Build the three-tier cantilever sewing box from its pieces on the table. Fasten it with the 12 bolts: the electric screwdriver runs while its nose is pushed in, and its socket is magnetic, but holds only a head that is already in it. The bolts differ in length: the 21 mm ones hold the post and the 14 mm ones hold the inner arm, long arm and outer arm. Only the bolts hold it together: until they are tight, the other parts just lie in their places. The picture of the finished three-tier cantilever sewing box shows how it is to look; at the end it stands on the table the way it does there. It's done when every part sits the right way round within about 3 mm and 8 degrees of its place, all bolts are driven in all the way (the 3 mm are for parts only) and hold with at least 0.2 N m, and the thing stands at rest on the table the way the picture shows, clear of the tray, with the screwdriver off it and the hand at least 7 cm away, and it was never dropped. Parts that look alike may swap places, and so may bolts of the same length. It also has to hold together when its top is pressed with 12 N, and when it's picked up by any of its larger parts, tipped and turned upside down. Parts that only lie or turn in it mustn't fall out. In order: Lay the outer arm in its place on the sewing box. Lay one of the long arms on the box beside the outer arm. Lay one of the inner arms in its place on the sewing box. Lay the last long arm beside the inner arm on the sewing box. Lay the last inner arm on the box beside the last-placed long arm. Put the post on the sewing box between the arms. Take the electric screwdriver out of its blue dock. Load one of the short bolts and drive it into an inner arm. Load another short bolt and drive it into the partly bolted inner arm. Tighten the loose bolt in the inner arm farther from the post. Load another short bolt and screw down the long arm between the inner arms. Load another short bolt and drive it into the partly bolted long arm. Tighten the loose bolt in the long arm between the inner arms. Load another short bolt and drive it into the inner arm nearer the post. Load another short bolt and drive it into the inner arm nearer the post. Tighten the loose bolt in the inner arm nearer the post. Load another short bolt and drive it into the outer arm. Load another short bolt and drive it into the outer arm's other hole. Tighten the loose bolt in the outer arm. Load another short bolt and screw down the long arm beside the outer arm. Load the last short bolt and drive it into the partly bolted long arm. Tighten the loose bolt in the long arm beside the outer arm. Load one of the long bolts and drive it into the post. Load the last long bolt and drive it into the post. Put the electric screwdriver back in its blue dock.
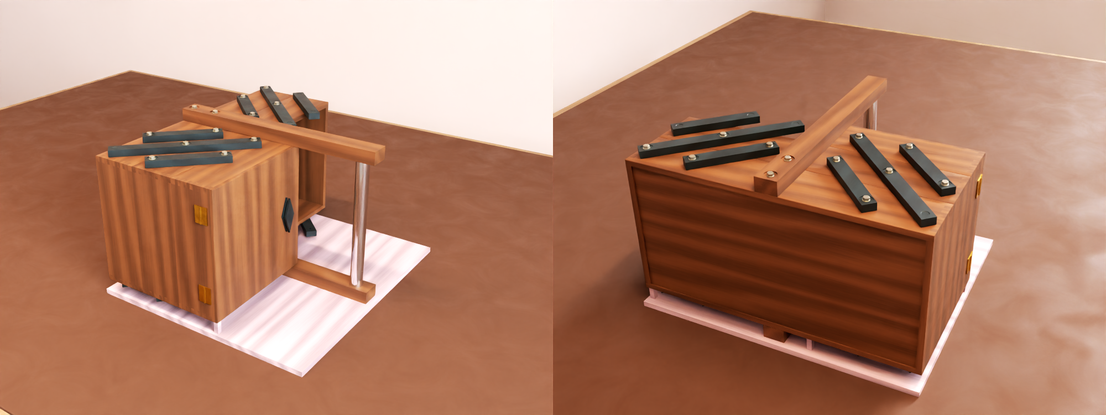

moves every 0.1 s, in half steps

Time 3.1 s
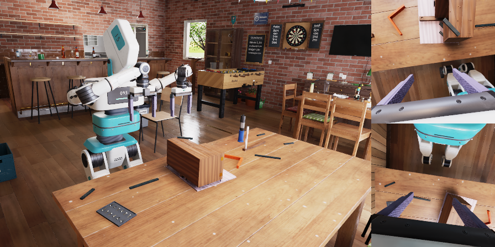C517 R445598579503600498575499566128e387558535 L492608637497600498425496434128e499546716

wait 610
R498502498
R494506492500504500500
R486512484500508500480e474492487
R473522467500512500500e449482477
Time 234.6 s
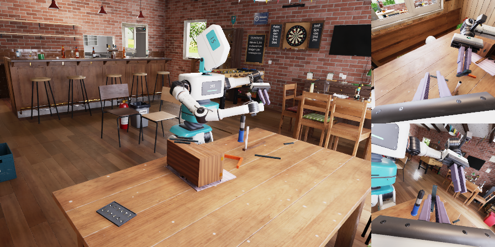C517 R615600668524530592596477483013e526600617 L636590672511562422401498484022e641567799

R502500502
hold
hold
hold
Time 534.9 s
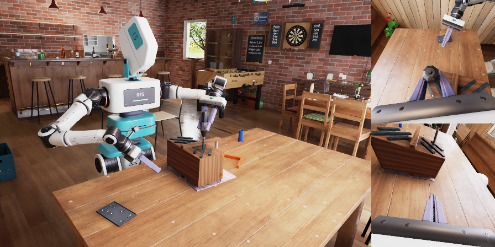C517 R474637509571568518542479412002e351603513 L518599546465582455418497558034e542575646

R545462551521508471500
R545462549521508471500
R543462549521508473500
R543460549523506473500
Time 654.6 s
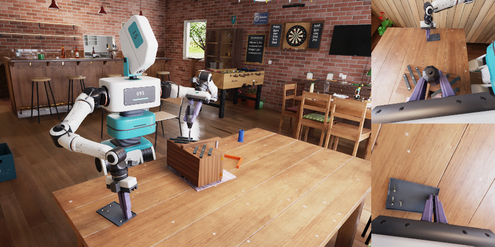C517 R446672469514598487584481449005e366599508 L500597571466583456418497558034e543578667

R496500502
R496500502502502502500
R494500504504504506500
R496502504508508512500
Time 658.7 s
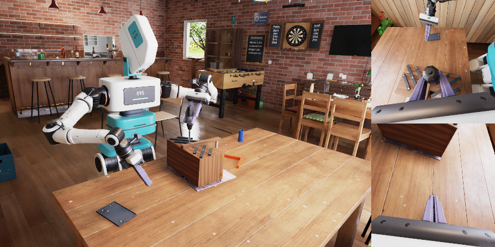C517 R466647495549586511556479420002e359597509 L500599571466583455418497558034e542580666

R543464551517512468500
R543464551519510470500
R543462553519510470500
R543462551519510470500 L500508500
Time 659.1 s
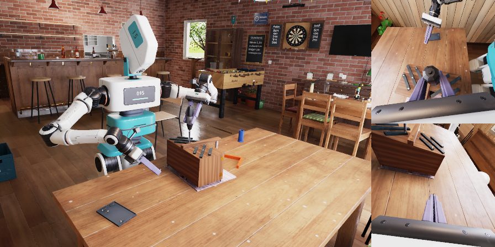C517 R475639506568571517544479413002e354600511 L500599571466583455418497558034e542580666

R543462551521510471500
R541462551521508471500
R541462553521508471500
R541462553521508471500
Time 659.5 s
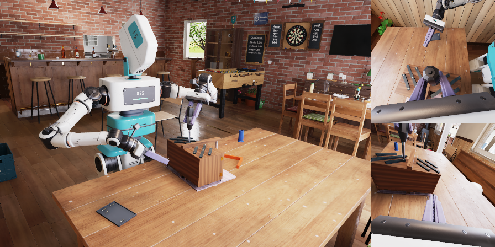C517 R483630518583551522534485407002e351605514 L500599571466583455418497558034e542580666

R541460551521506471500
R539460551521504473500
R539462551523504473500
R539462549523504473500
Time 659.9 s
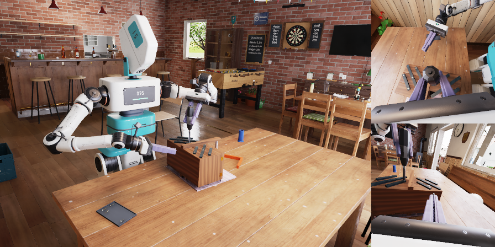C517 R492622529592529525528494404002e353612518 L500599571466583455418497558034e542580666

R541466543519504474500
R543472539517502480500
R543486531510502488500
R540496519504502494500
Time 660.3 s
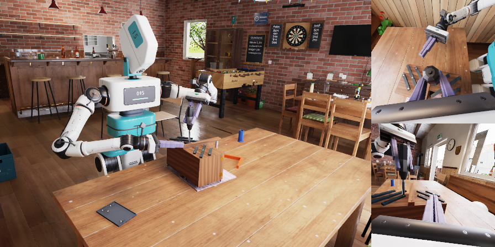C517 R501617537596515526526500403002e360620522 L500599571466583455418497558034e542580666

R532502511
R522502507
R510502502
hold
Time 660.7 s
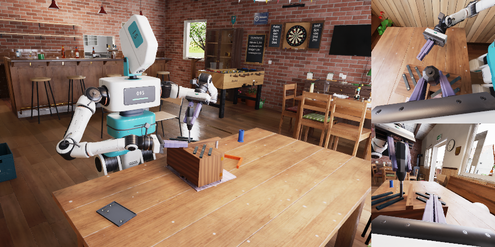C517 R505617538596514526526500403002e365622522 L500599571466583455418497558034e542580666

hold
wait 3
Re504516510 Le498516496
hold
hold
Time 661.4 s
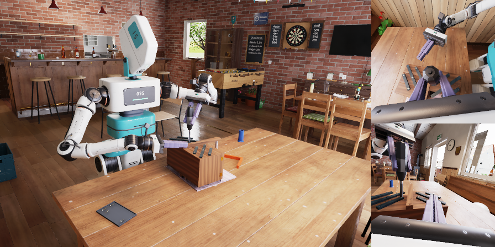C517 R504617538596514526526500403002e365623523 L500599571466583455418497558034e542582665

R502500500
L500504500
L500500500
L500494500
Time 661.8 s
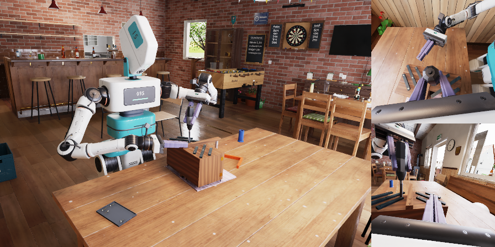C517 R505617538596514526526500403002e365624524 L500599571466583455418497558034e542582665

L498488500
L500474502
L500458502
L502448500
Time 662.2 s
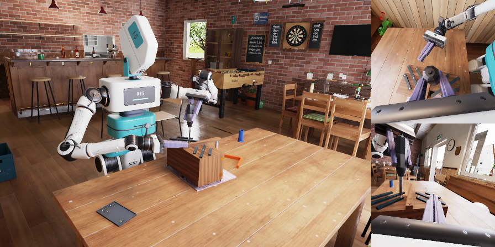C517 R505617538596514526526500403002e365624524 L500594571466583456418497558034e543580663

L500442496
L496442488
L495446476
L495460458
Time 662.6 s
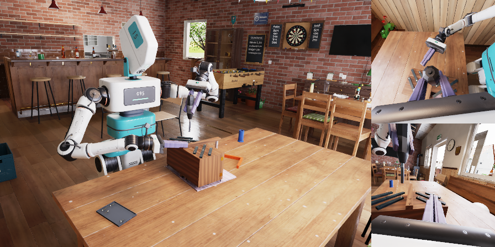C517 R505617538596514526526500403002e365624524 L499582568465583456419497558034e543574655

L494476440
L492488426498500500500
L490494416
L490498416498500500500
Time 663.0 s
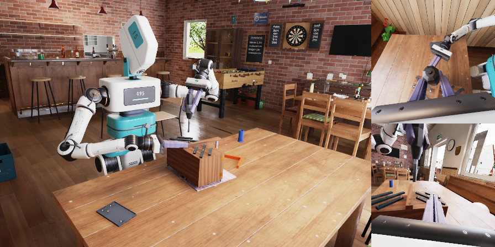C517 R505617538596514525526500403002e365624524 L498579553465583456419497558034e541571640

L490500420
L494504432
L495506448
L499504468
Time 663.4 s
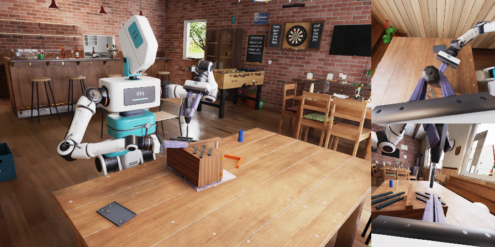C517 R505617538596514526526500403002e365624524 L496580538465583456419497558034e537569628

L500504486
L500504498
hold
hold
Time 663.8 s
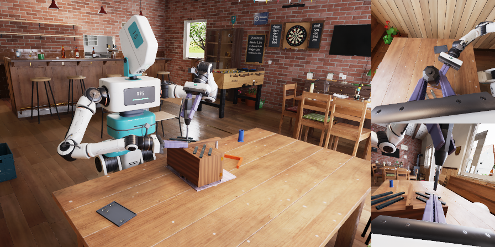C517 R505617538596514526526500403002e365624524 L496581536465583455419497558034e537569628

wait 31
L500500500
L500504500
L502510502
L502512502
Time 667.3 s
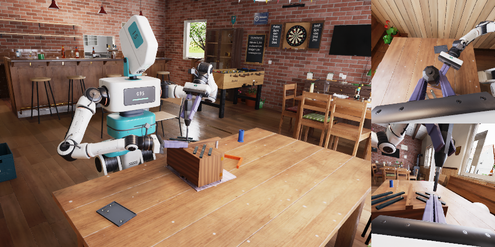C517 R505617538596514526526500403002e365624524 L496583536465583455419497558034e537570628

R500498500 L500514502
L500512500
L500508500
L500510500
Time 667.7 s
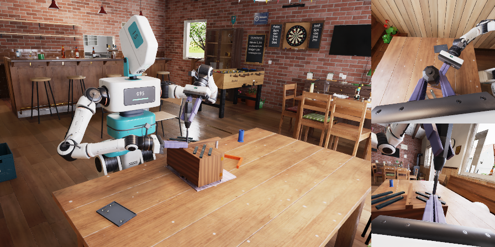C517 R505618538596515526526501403002e365623523 L496585536465582455419497558034e537572629

L500512502
L500510502
L500510500
L500508500
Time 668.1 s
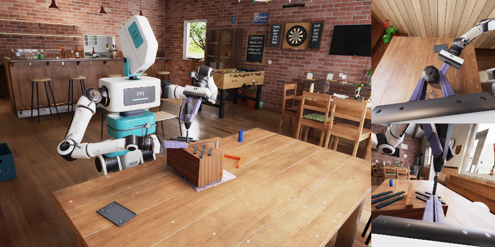C517 R505618538595515526526500403002e365623523 L496586536465582455419497558034e537573629

hold
L500502502
L500500502
L500498500
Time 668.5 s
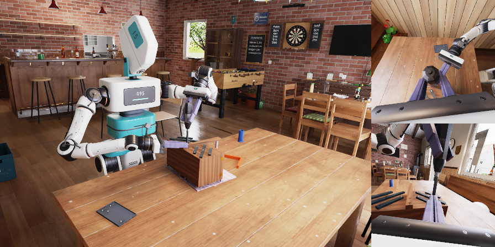C517 R505618538596515526526500403001e365623523 L497586536465582455419497558034e537572629

hold
L498500500
hold
hold
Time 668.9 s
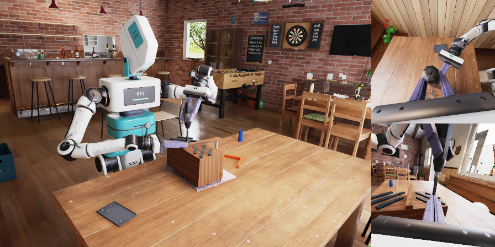C517 R505617538596515526526500403001e365623523 L496585536465583455419497558034e537572629

hold
Le504492508
hold
hold
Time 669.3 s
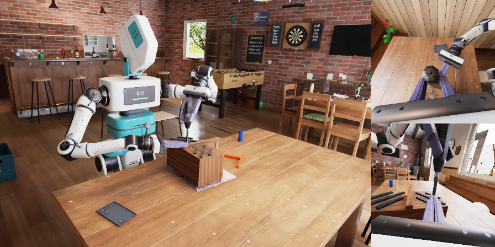C517 R505617538596515526526501403001e365623524 L496586536465583455419497558034e538571630

hold
L500500500
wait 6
R500498500500500498500
hold
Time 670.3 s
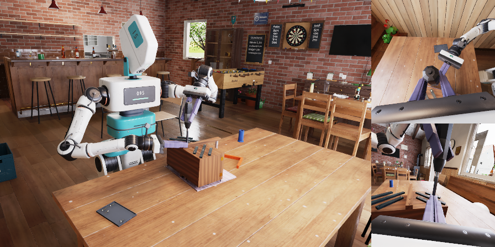C517 R505617538596514526526500403001e365623524 L496586536465583455419497558034e538571630

hold
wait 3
R500500502500500500514
R498500502500500500511
hold
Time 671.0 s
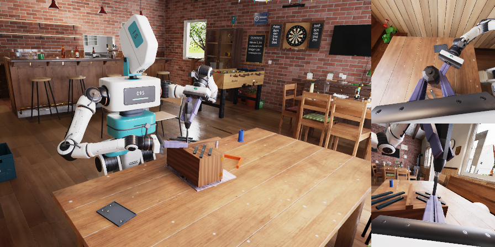C517 R505617538596514526526500403001e365623524 L496586536465583456419497558034e538571630

R500498500
hold
hold
hold
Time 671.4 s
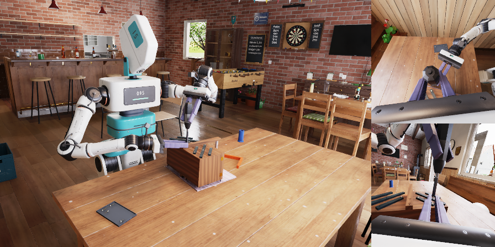C517 R505617538596514526526500403012e365623524 L496586536465583456419497558034e537571630

R494502500
R488502498
R476498493
R462498489502500502503 L500492504
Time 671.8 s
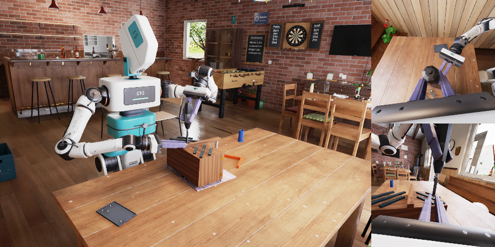C517 R501617537596514526526500403012e362623524 L496586536465583456419497558034e538571630

R446502481506502506500 L496490512500502500500
R441504474512504510500 L489488526500506500500
R447512467522506519500 L481492546500510500500
R459522463529508527495 L474496563500512500500
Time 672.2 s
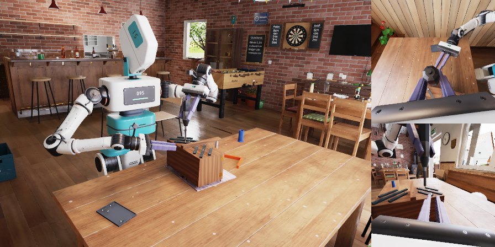C517 R489619530595522524521515403015e351617523 L493584544463583457422498562034e539571633

R467530459533512533500 L470502581500514500500
R469534455537516535500 L466506591502518500500
R469534455537520535500 L461508595502520502500
R469534455537522535500 L462510591502518502500
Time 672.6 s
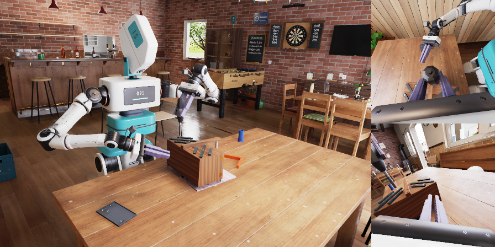C517 R482627521589540521501544410009e346609519 L486586563458582462430497572034e542574645

R467534455537524535500 L468516579500516502500
R465532453535526535500 L474524561500514500500
R465532453533530535500 L485530540
R465532453533532533500 L493528522502504500500
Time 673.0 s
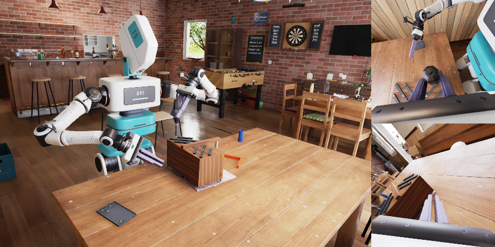C517 R474635511581557516470563428009e344603516 L481592575455582465436498577034e543578655

R467532451533532533500 L498520510
R467532451531534533500 L500512502
R465532451529538531500 L502506500
R465534453527538529500
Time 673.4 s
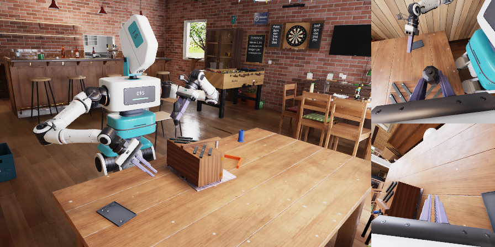C517 R466642500569571511439566456009e346600514 L481594576455582466436497577034e543579657

R465534453525540529500
R465532455525542529500
R465530455523544529500
R463530453519544529500
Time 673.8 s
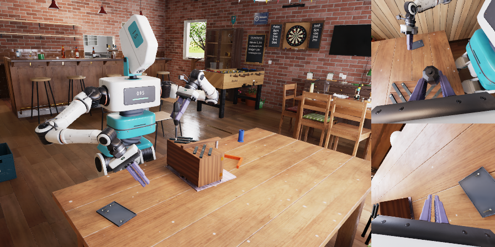C517 R458649491555583506417555490009e349599512 L481594576455583466436497577034e543579657

R463530451517546526500
R463530453517548524500
R463530455513548524500
R463528455511550524500
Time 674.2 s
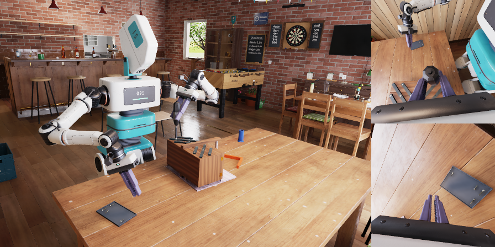C517 R449656481539592499412538527009e354598511 L481594576455583466436497577034e543579657

R461528457509550522500
R461528457507550522500
R463528455505550520500
R467526457504548518500
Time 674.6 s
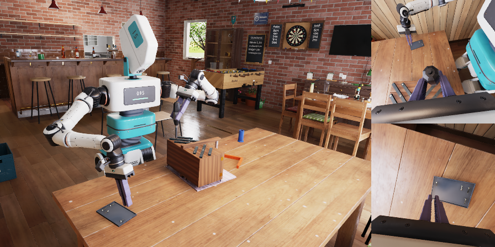C517 R441661472523597493424523561009e359599510 L481594576455583466436497577034e543579657

R473526465502538516500
R481522475500528512500
R488516486498516508500
R494510492498508504500
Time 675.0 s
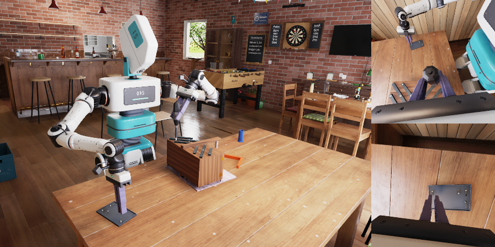C517 R438666468514599490435517574009e364600509 L481594576455583466436497577034e543579657

hold
hold
hold
hold
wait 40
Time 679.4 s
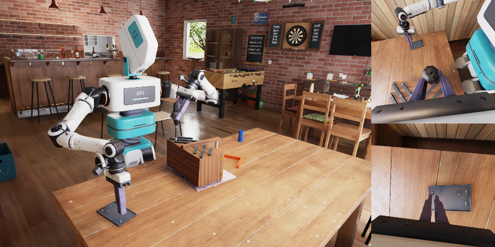C517 R438666468513599489436517575009e364600509 L481594576455583466436497577034e543579657

R500502500500498500500
R502508500502490500500 L500500500
R502514500502482502500 L500504500
R502520498504476502500 L500506498
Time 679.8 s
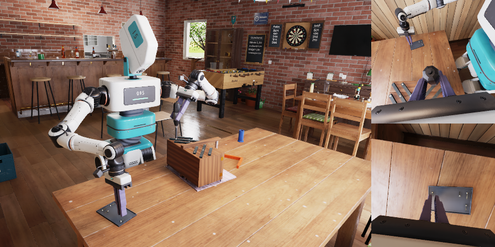C517 R438668467513599492429515568009e365600509 L481595576455583466436497577034e543580657

R504522496504474502500 L500506498
R504522496502478502500 L498504500
R502518498500486500503 L498504502
R500514500500494500503 L500504502
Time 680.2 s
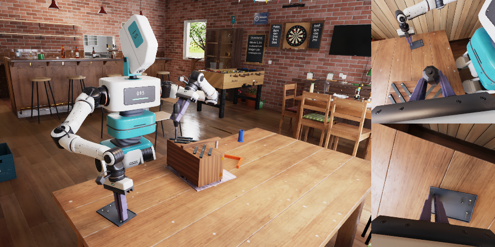C517 R438672467513599495420514558009e367601509 L481597576455583466436497577034e543580658

R500508500500500500503
R502504500500502500495
R500502500500500500500 L500498500
hold
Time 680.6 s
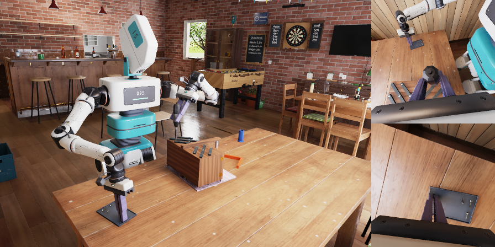C517 R438673467513599495420513558005e367602509 L481597576455582466436497577034e543581658

hold
hold
R498500500502500502500 L500498500
R498500502504500504500
